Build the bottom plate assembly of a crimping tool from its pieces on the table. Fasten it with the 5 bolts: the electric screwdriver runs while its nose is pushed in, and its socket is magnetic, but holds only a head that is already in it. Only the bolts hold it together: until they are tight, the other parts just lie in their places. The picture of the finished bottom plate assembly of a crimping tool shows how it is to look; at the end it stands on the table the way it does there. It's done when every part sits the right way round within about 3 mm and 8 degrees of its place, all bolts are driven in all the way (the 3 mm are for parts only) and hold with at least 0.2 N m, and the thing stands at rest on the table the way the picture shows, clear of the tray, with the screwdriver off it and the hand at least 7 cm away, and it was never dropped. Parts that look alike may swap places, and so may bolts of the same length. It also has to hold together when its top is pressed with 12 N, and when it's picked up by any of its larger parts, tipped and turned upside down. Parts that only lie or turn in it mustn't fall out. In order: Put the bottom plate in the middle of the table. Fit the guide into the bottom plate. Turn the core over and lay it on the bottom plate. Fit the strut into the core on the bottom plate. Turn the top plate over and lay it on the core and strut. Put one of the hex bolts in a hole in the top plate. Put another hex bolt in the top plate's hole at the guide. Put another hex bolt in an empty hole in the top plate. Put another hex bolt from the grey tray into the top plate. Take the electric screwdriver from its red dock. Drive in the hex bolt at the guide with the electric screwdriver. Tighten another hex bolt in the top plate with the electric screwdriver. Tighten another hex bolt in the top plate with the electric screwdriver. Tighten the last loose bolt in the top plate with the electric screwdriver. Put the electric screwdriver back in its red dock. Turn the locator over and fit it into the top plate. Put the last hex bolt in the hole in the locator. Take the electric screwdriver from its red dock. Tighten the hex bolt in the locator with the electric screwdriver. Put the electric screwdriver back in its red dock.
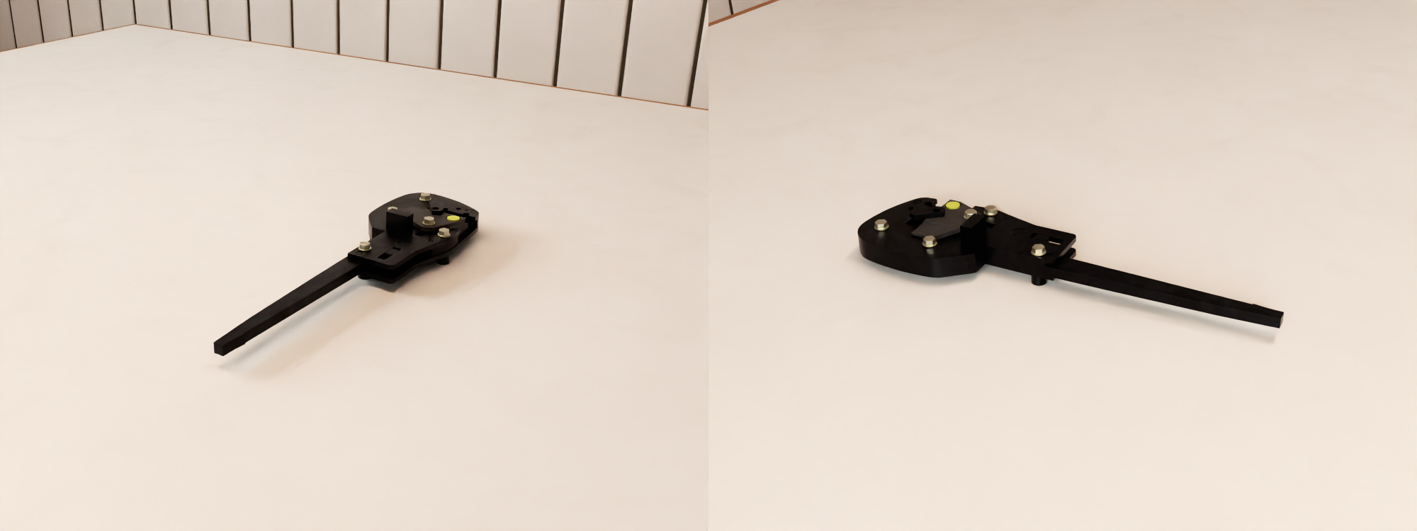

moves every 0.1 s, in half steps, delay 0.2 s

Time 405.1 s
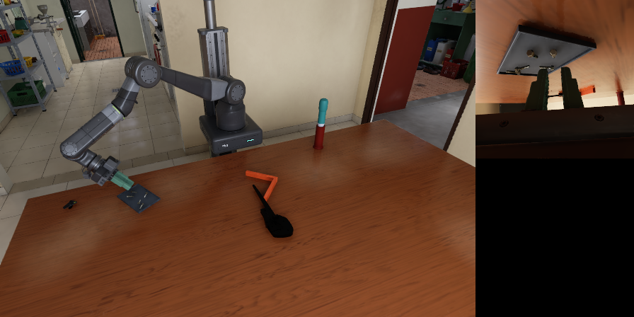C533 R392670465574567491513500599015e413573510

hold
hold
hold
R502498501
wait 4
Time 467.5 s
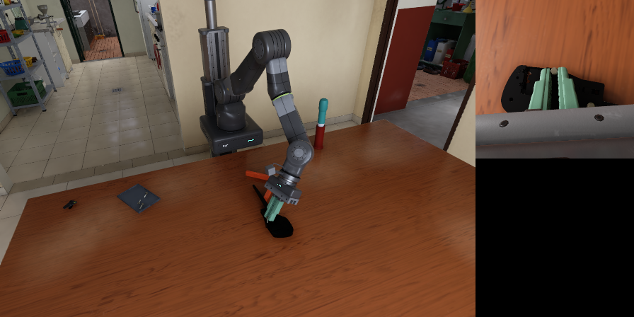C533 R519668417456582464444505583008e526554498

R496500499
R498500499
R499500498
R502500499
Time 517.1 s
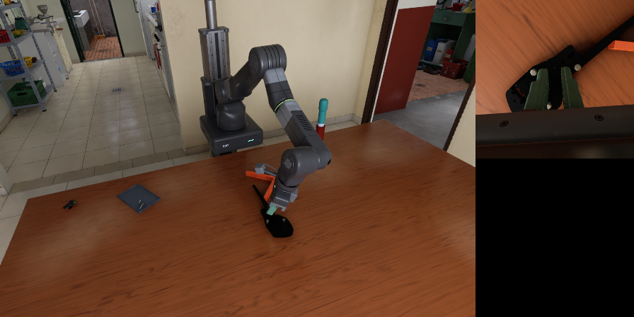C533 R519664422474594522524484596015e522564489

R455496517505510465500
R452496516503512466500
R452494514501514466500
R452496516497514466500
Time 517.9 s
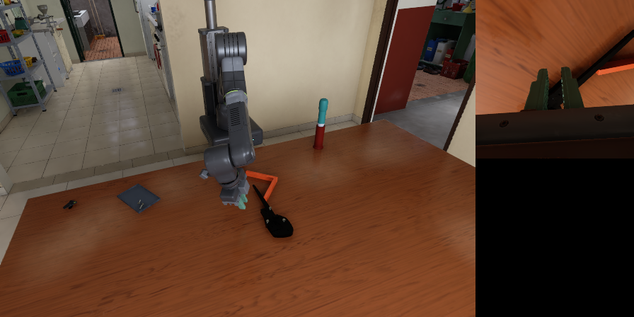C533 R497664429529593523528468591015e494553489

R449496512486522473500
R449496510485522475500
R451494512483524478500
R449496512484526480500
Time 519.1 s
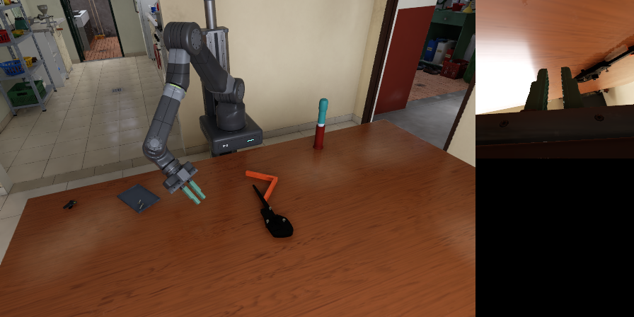C533 R461663435562568462565482573015e455546502

R440498509485534498500
R440500509487534499500
R440500509490534501500
R441500511490534503500
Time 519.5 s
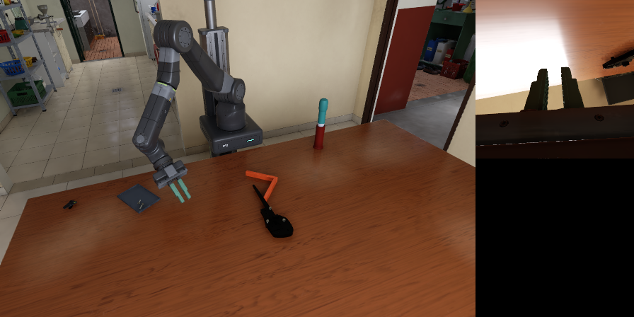C533 R448664437551561439582487556015e447545507

R441500512491536505500
R440502515493536504500
R438504515495536504500
R438506515497536505500
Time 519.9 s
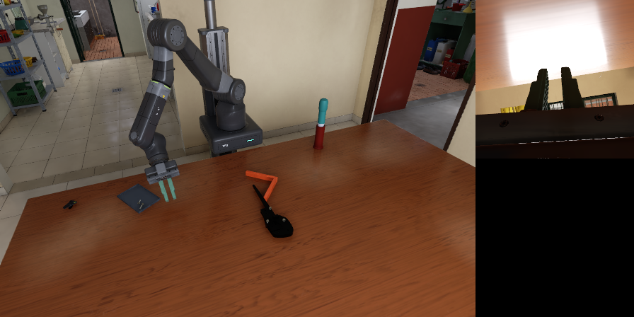C533 R435664439531557424594493532015e440544512

R440508515499536504500
R438508515501536504500
R438510515502536506500
R440508517502534506500
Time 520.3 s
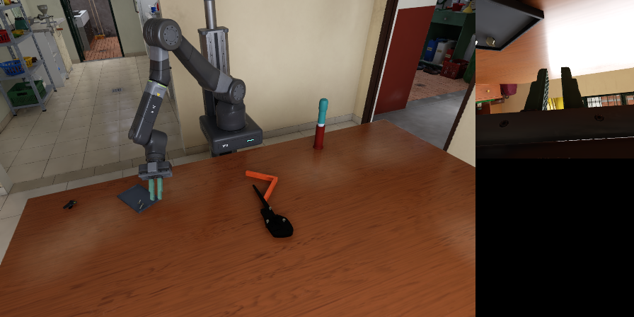C533 R422666441510556418600495509015e435544516

R449508517501530504500
R462510513501522504500
R479516508501512502500
R493514504
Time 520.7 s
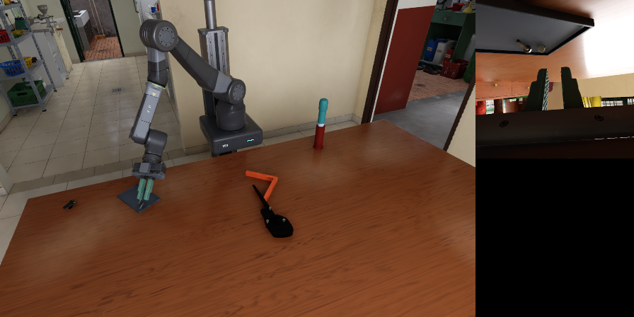C533 R408668445485557419598499481015e431545518

R500506500500502500500
hold
R502498501
hold
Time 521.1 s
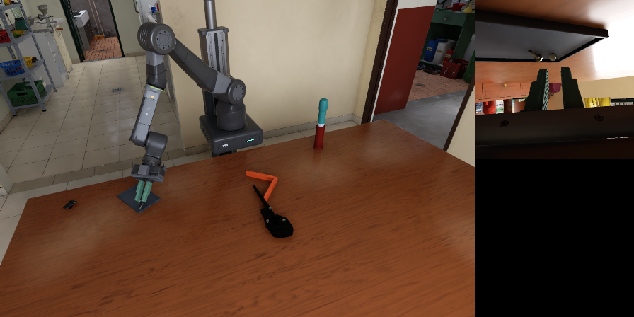C533 R406671445482557420597500477015e429547518

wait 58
R501500502
R501504502
R501506502501502502500
R501506502
R501508502
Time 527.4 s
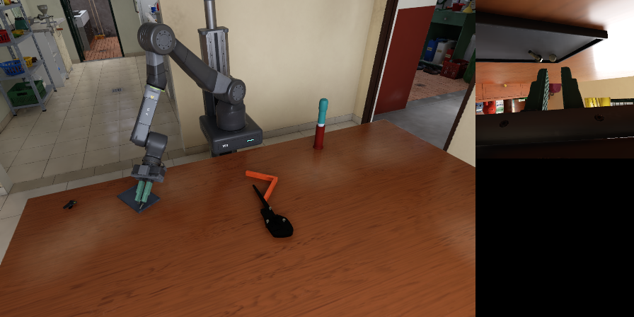C533 R406671445482557420597500477015e429547517

R501508502
R500508500
R502506499
R502504501
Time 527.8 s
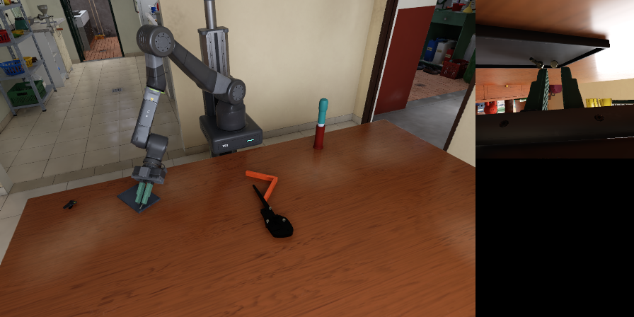C533 R406673445481557420597501477015e428549517

R502502501
R501502502
R502502501
R502502501
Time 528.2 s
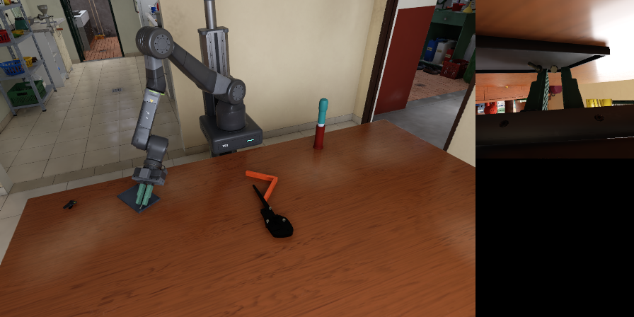C533 R406674445480557421597500476015e427550516

R502502501
R502502501
R501498502
hold
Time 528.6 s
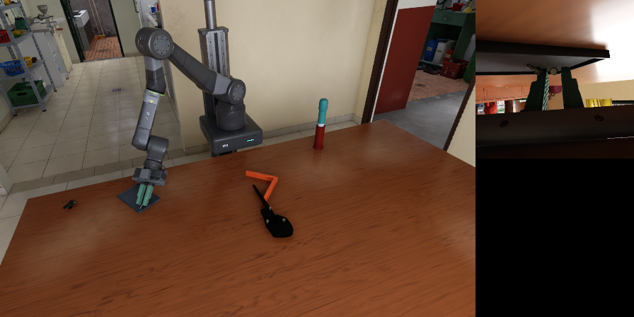C533 R406675445480557420597501477015e427551516

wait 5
R502500501
R502500501498500501485
hold
hold
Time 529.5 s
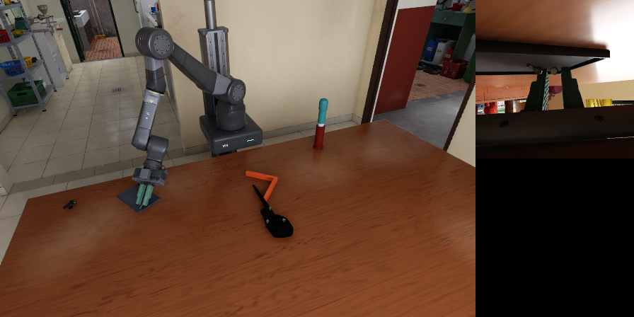C533 R406675445480557420597501477015e427551516

hold
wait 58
R501496502
R501488502
R506476498500498500500
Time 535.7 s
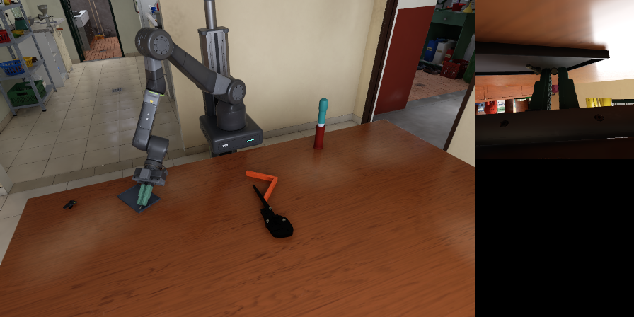C533 R406675445480557420597500476008e427551516

R523468493500488500500
R543468490498476499500
R554474487496468499500
R562480483496464499500
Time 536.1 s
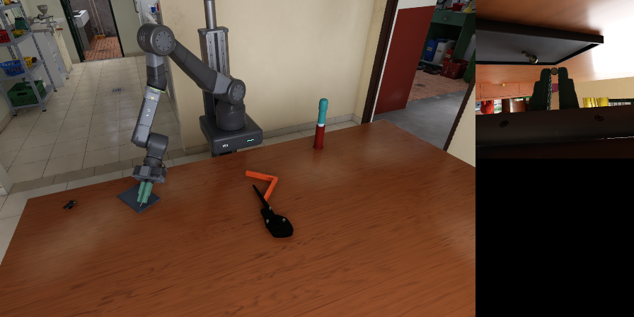C533 R408671445484557419598500480008e430547517

R563482480498464499500
R565482482498464499500
R564486484498464499500
R562490485499462498500
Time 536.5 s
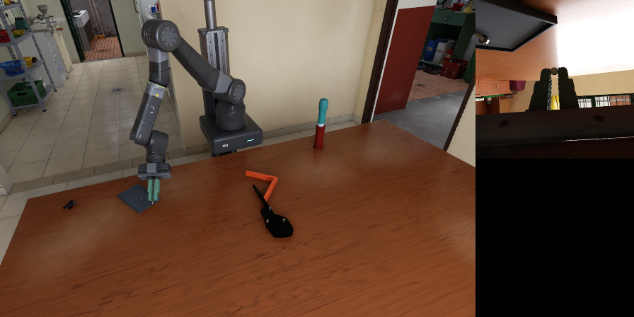C533 R421666441506555417600499506008e434544516

R562490485502462499500
R562492485502464499500
R563494486504464501500
R563496486504464501500
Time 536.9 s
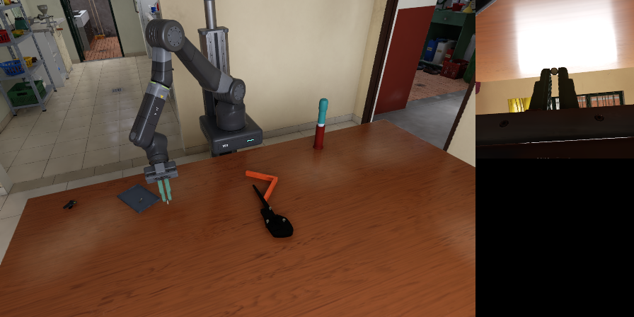C533 R435664437530555422594498534008e439544512

R563496488507464502500
R563498488509464502500
R561498489509466504500
R559500489510466506500
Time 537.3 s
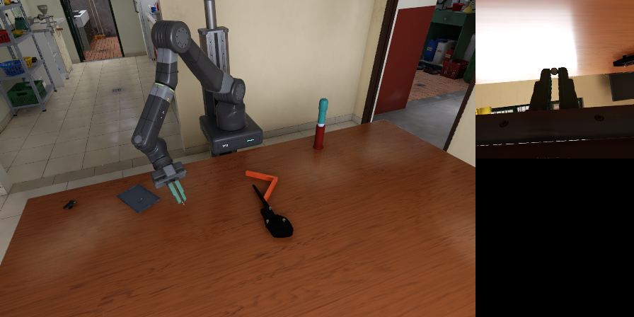C533 R449663434549558435581497559008e445545507

R559498489510466507500
R559498489510468507500
R557498490513468509500
R557498490513468511500
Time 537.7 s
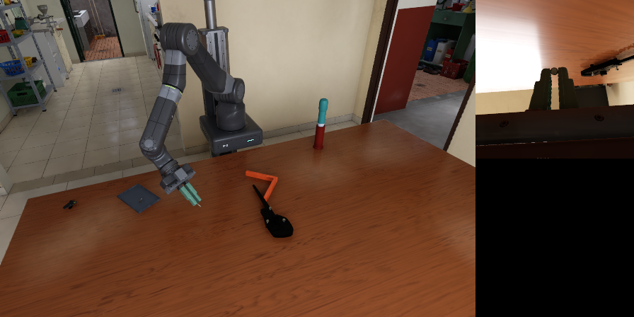C533 R462663431562564455563494578008e453546502

R559496488514470513500
R559496488513470515500
R555498489513470517500
R553498489514472519500
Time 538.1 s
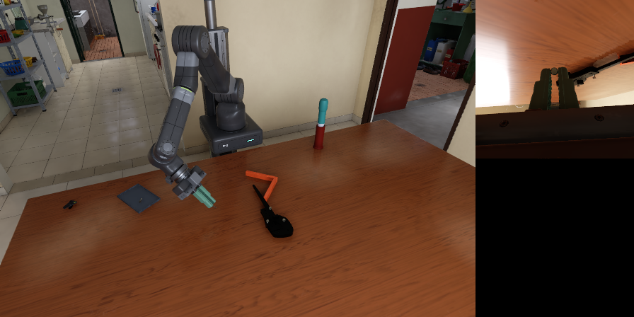C533 R474663429564573478543490590008e464548497

R554498491512474521500
R556496491511476524500
R555496489510476526500
R554498487510476526500
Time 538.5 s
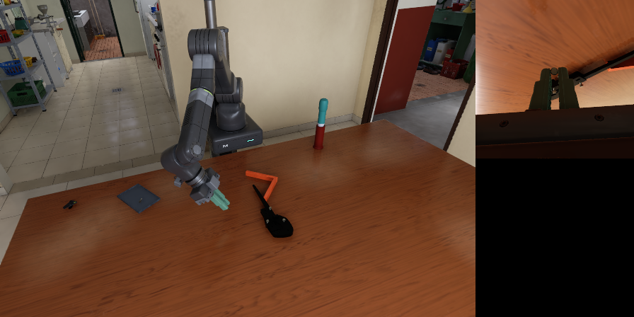C533 R486663426555583499524485596008e476550492

R554498485508480527500
R554498485506482529500
R554496485503482532500
R551496483501482533500
